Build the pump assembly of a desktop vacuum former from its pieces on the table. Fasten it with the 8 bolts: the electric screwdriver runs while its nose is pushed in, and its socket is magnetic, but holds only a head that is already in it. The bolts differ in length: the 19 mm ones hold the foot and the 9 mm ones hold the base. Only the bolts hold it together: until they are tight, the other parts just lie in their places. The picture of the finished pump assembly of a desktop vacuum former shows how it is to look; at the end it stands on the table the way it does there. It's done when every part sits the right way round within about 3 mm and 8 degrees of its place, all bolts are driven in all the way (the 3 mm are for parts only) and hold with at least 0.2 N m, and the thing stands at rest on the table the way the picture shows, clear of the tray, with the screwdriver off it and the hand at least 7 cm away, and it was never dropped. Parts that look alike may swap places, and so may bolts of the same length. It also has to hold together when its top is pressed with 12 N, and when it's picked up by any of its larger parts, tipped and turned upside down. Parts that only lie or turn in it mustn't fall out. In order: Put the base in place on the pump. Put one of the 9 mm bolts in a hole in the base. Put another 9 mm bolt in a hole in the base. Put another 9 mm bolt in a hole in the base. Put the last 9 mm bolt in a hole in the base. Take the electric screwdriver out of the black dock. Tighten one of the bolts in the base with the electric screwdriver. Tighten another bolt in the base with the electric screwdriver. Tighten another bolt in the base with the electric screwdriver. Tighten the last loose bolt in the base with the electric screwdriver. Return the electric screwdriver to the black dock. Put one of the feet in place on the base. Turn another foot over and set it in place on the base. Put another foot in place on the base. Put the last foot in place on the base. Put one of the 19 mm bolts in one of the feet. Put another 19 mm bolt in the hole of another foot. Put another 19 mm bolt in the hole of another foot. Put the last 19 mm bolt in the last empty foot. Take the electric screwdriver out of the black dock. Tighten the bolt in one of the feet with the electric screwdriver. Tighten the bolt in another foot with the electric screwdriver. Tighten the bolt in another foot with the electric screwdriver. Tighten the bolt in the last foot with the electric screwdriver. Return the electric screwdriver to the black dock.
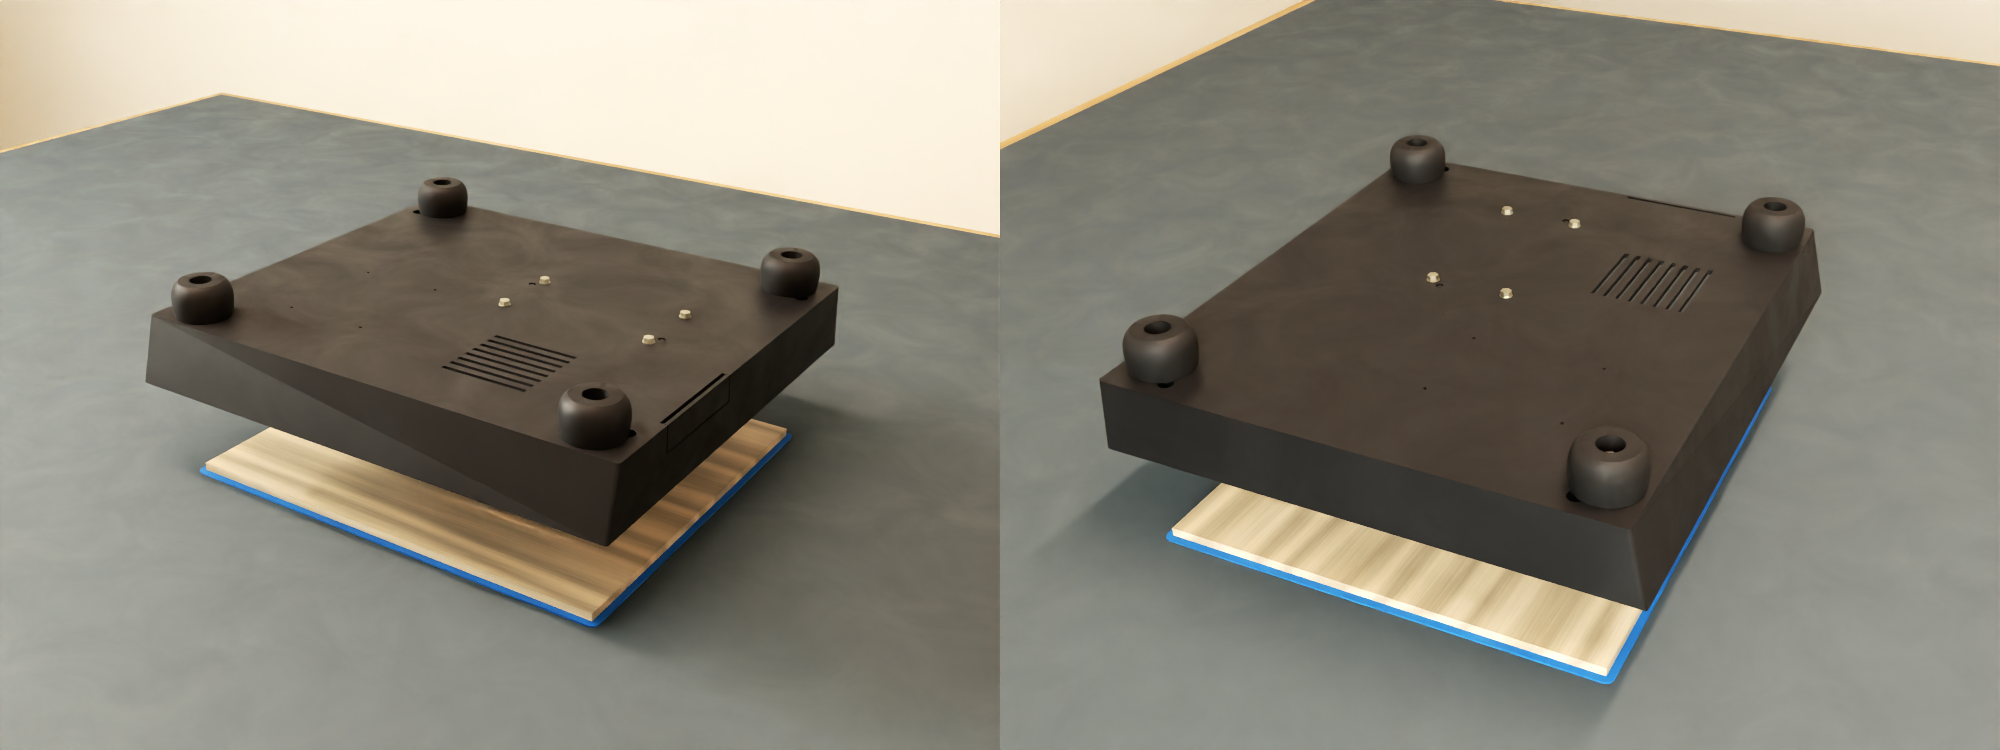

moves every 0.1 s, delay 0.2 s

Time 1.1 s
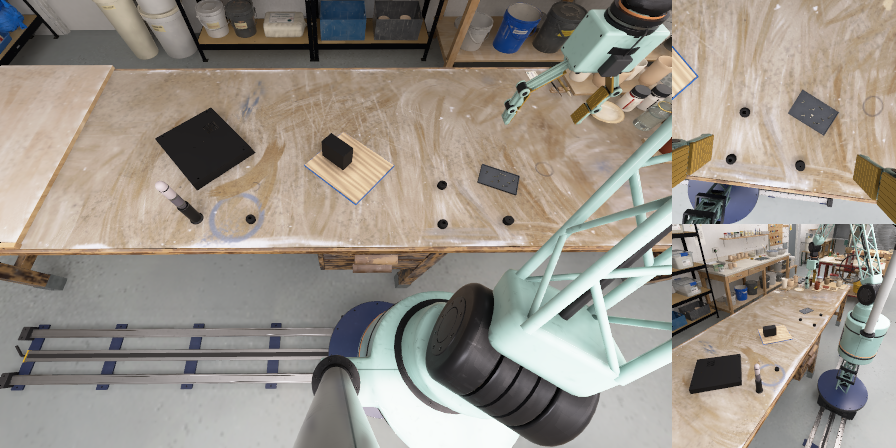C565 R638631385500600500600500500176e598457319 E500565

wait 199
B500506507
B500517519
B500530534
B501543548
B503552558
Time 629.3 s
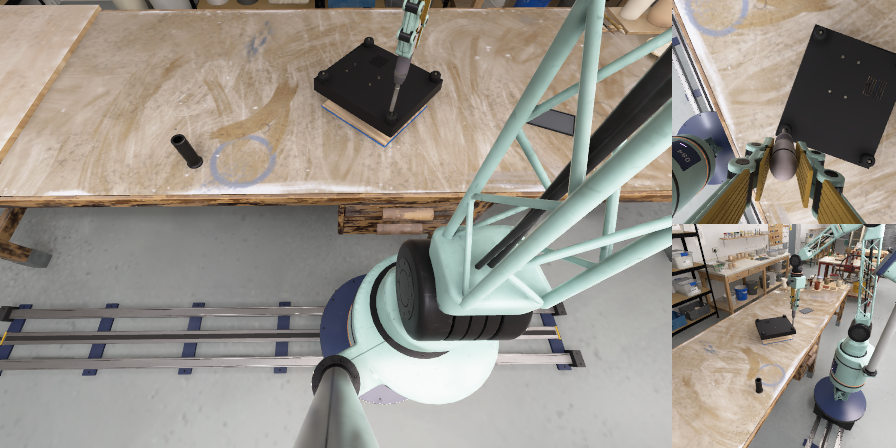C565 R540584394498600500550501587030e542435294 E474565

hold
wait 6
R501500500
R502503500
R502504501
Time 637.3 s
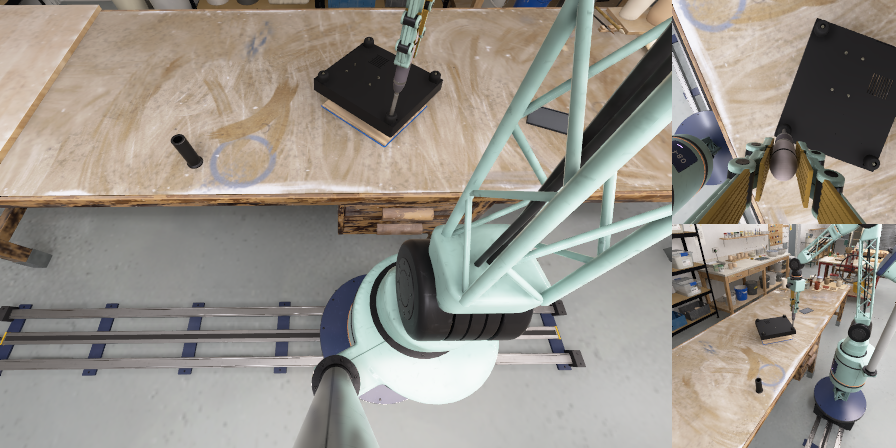C565 R540589394498600500550501587030e542436299 E474565

hold
R500504500
hold
hold
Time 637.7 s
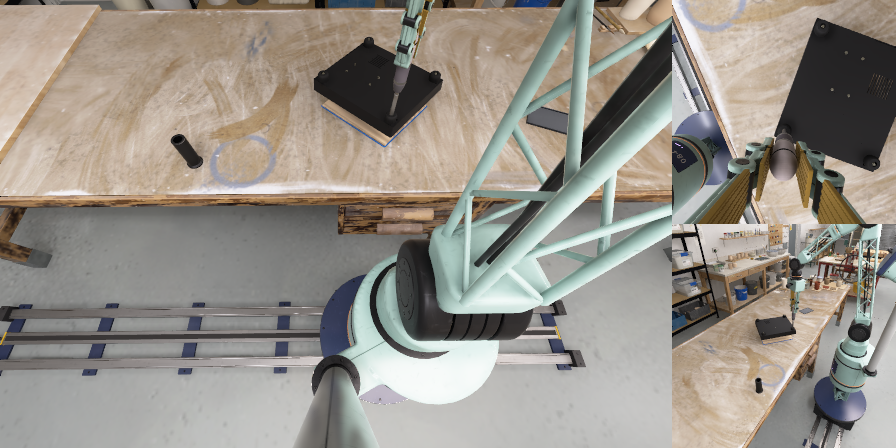C565 R540589394498600500550501587030e542436299 E474565

hold
hold
hold
hold
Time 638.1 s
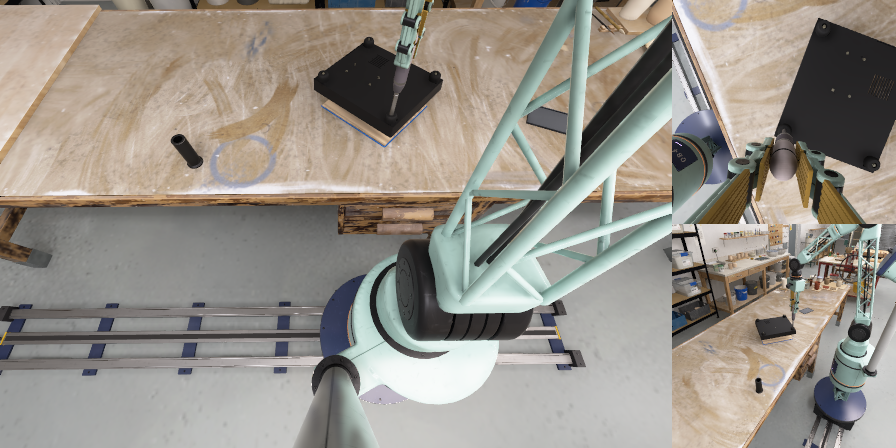C565 R540590394498600500549501587030e542436299 E474565

hold
hold
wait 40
R500499499
R500492500
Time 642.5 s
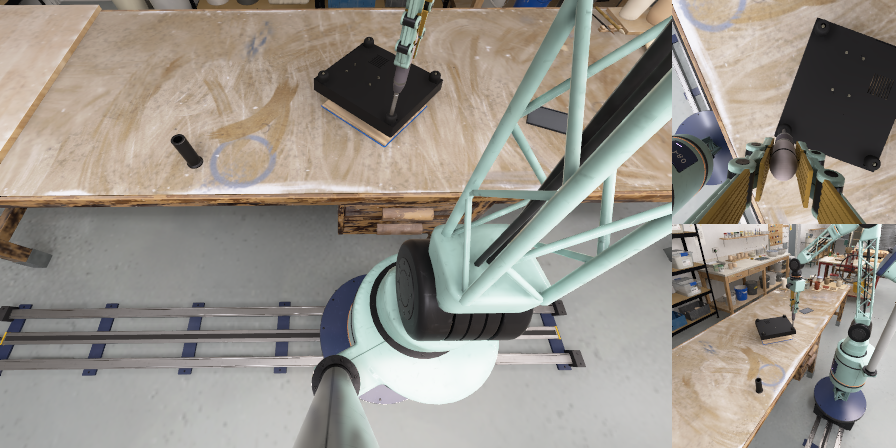C565 R540590394498600500550501587030e542436299 E474565

R504484504
R511475513
R521475525
R530485534
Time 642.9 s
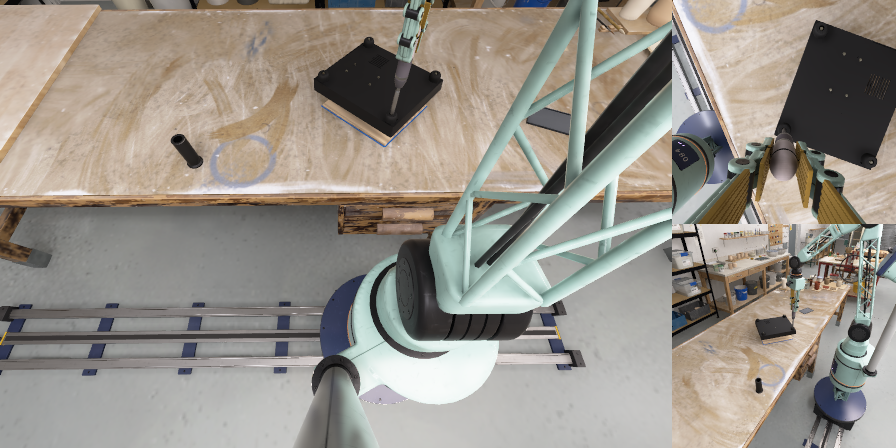C565 R541585395498600500549501587030e542435297 E474565

R536496541
R538499542
R538500541
R537501541
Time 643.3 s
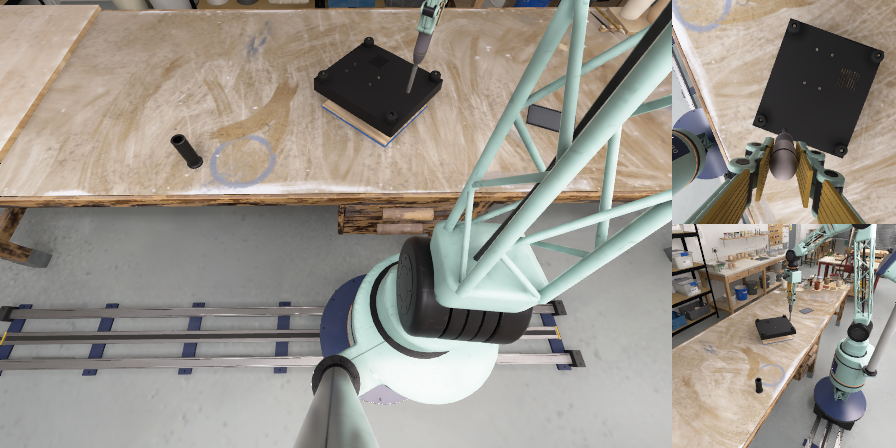C565 R554580409497600498549503587030e546437306 E474565

R536502540
R534501538
R529502533
R521504525
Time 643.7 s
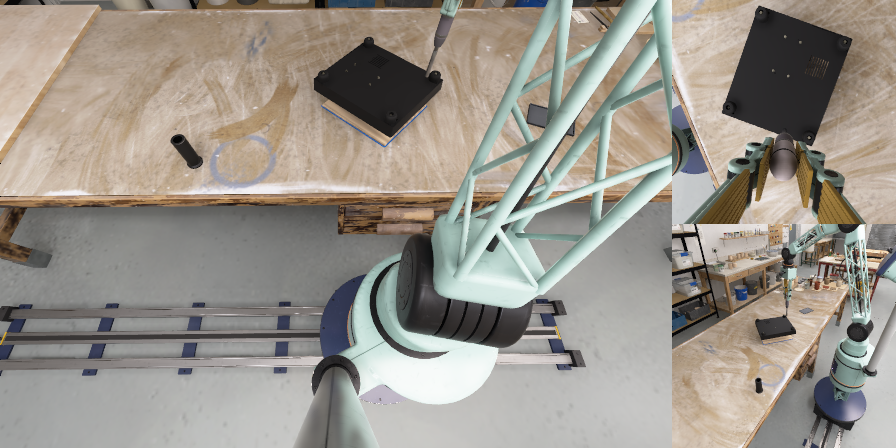C565 R569580426497600498549503587030e552442322 E474565

R513507516
R506510508
R502509503
hold
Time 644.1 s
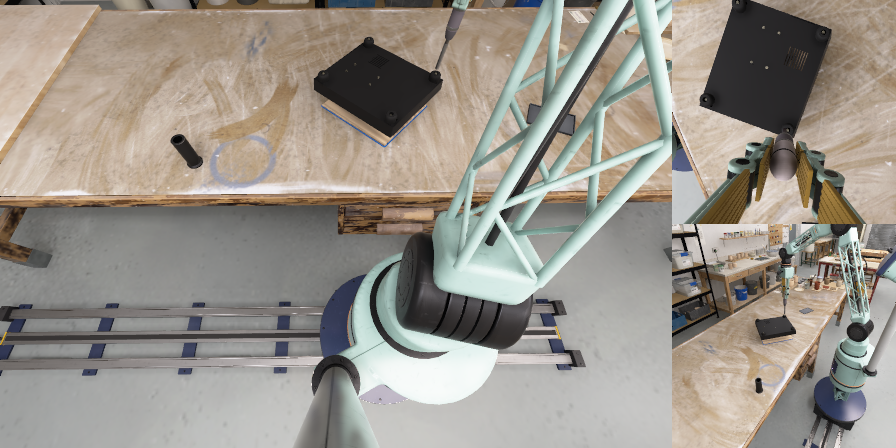C565 R578582435498600499550502587030e556447332 E474565

hold
hold
hold
hold
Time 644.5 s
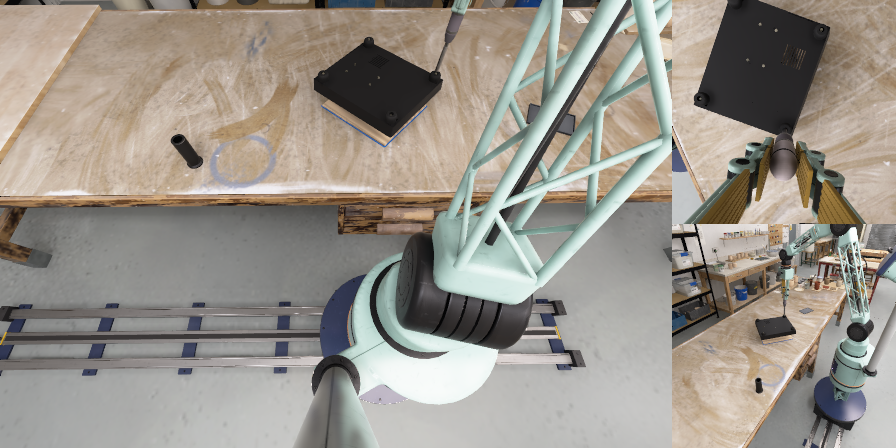C565 R578584436498600500550501587030e557447333 E474565

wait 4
R500500500
R500503502
R501505503
hold
hold
hold
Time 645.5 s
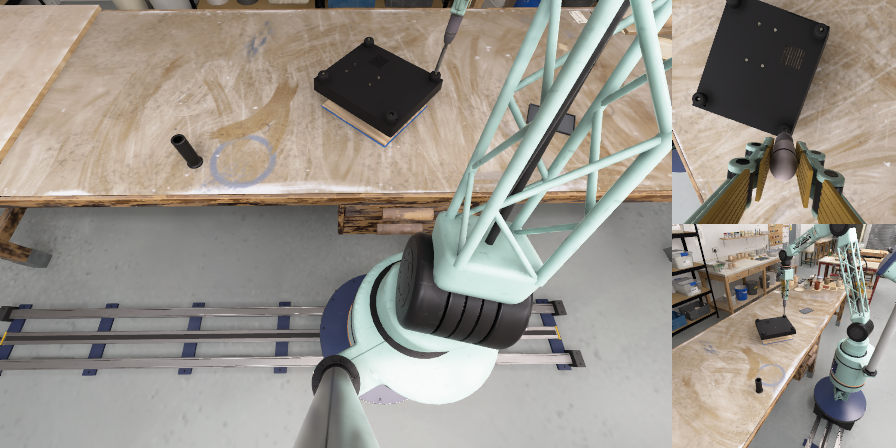C565 R578586436498600500550501587030e557448334 E474565

hold
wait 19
R500499499
hold
R501499499
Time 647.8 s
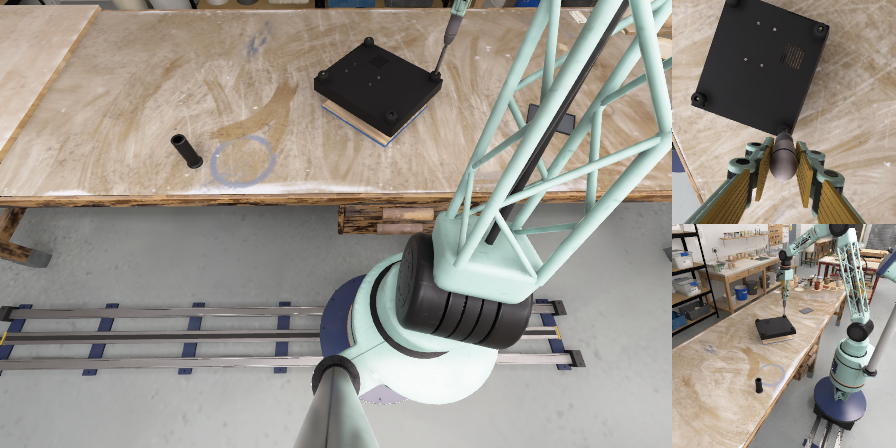C565 R578586437498600500550501587030e557448334 E474565

hold
hold
hold
hold
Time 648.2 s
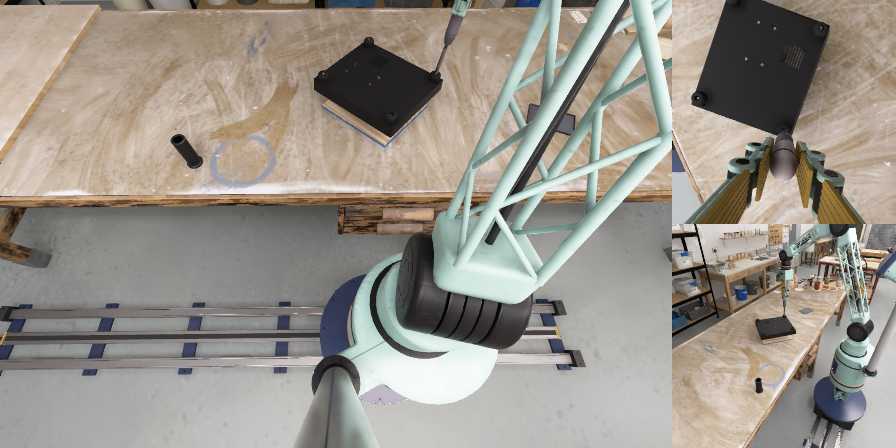C565 R578586436498600500550501587030e557448334 E474565

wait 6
R500501500
R500504500
R500505500
R500505500
R500505500
hold
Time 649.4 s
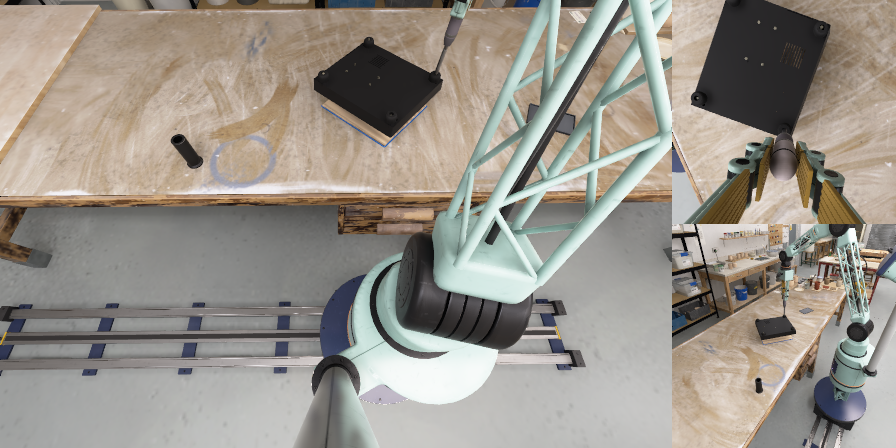C565 R578587436498600500550501587030e557448334 E474565

hold
hold
hold
R500503499
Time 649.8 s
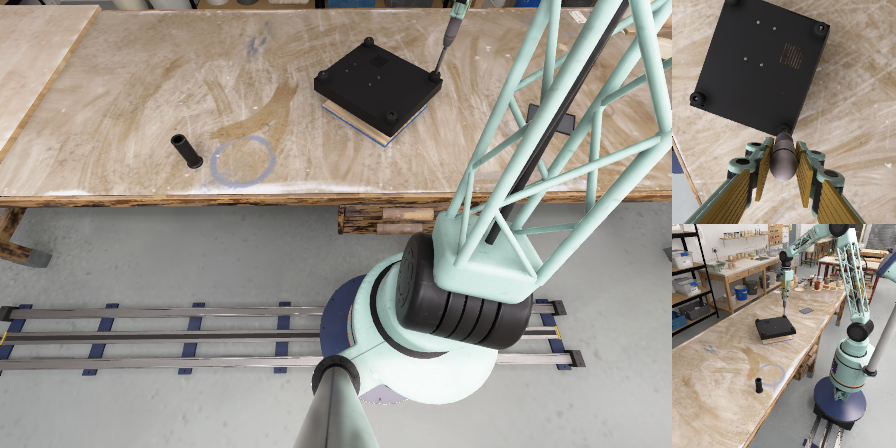C565 R578587436498600500550501587030e557448335 E474565

hold
R500503500
R500503500
R500504500
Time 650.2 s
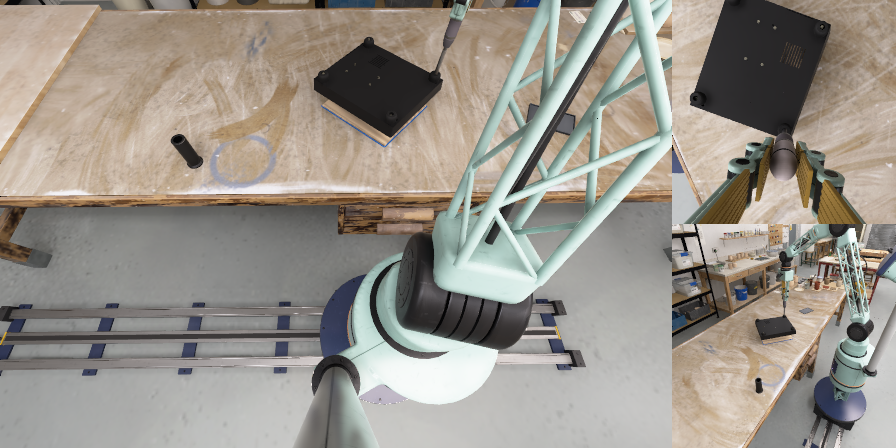C565 R578588436498600500550501587030e557448334 E474565

hold
hold
hold
R500504500
